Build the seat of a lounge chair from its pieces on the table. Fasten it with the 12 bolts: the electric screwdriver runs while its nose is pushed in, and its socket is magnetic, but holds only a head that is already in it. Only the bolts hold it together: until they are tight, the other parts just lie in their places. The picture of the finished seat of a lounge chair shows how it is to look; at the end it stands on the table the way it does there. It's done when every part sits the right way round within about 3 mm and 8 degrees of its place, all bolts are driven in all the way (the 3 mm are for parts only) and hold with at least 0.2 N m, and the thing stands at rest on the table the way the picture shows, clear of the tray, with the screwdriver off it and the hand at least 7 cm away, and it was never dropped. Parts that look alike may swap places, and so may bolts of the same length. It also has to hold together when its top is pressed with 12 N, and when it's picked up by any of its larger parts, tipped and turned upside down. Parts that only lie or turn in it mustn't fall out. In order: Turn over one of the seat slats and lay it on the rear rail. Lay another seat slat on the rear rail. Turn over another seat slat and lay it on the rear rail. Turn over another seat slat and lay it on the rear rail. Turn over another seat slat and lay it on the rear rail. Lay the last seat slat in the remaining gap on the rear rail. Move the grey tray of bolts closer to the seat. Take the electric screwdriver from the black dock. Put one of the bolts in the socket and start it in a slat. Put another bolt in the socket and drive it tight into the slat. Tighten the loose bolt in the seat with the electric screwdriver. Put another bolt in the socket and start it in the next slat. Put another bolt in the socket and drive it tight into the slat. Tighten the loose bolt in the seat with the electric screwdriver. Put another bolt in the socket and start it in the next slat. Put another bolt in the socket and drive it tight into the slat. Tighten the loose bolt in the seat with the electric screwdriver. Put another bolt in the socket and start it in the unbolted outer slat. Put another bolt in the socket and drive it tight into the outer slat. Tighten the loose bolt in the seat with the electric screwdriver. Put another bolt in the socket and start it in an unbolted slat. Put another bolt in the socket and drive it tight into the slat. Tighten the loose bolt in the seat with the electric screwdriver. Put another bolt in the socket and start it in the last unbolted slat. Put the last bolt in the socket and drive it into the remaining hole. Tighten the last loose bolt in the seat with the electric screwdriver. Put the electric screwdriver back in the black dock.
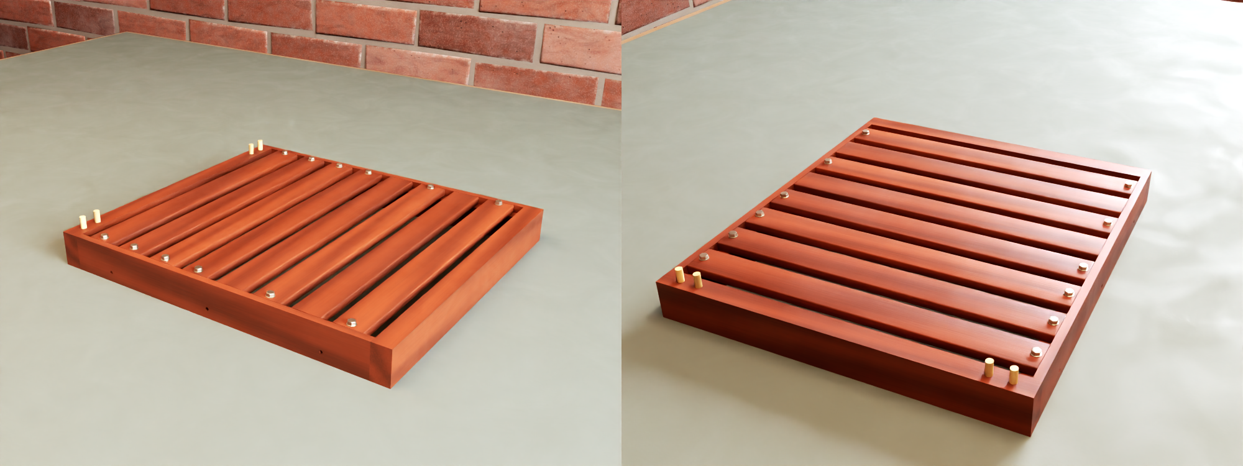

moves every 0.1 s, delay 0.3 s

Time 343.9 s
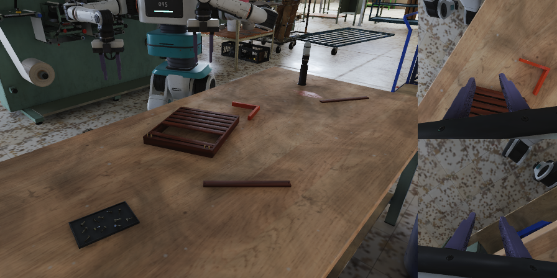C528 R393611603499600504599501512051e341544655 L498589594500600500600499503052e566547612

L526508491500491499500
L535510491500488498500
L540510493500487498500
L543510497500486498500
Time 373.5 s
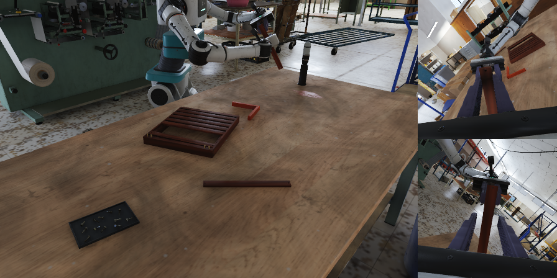C528 R578578670519499598585450483045e494575578 L574569676490518402415549518024e539571803

R502500509
R502500506
R501500505
hold
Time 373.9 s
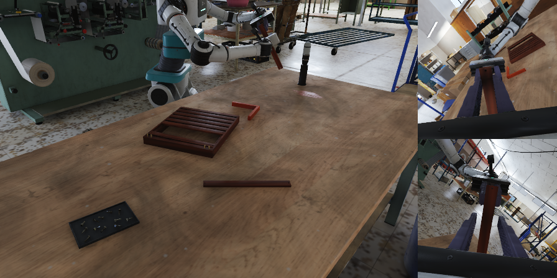C528 R579578674519500598585450483045e496576579 L574569676490518402415549518024e539571803

hold
R500500500500500500460
R500500500500500500460
R500500500500500500460
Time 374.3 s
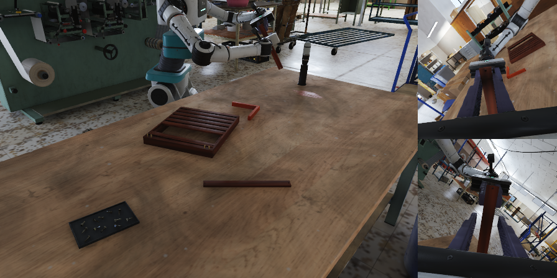C528 R580578676519499598585450483045e497576580 L574569676490518402415549518024e539571803

hold
R500500499500500500469
hold
hold
hold
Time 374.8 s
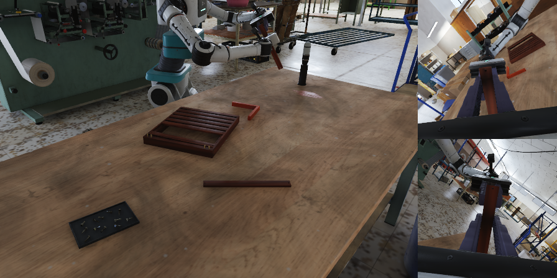C528 R580578676519499598585450483024e497576580 L574569676490518402415549518024e539571803

hold
R500500500
L500500501
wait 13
L500500500500500500522
hold
hold
hold
hold
hold
hold
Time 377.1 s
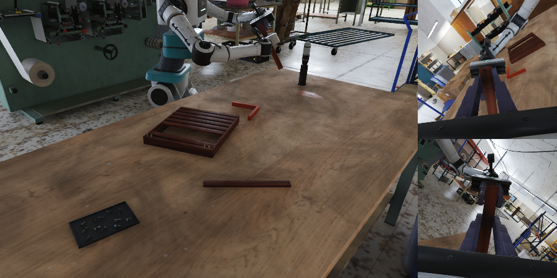C528 R580578676519500598585450483023e497576580 L574569676490518402415549518038e539571803

hold
L500500501
L500500502
L501499506
L502497512
L502497521
L502497528502501499500
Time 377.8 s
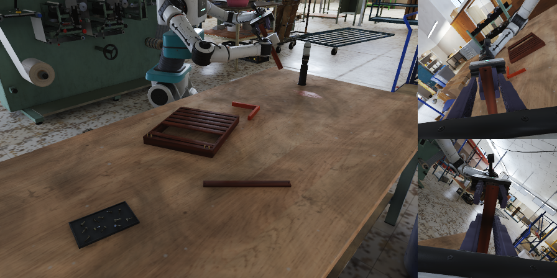C528 R580578676519500598585450483023e497576580 L574569677490518402415549518046e538571803

R500500498 L501498533505501497506
R499500495 L499501535508502495500
R497500488499501502500 L496506535511503492500
R493500481498501504500e490489488 L494510533515503489500
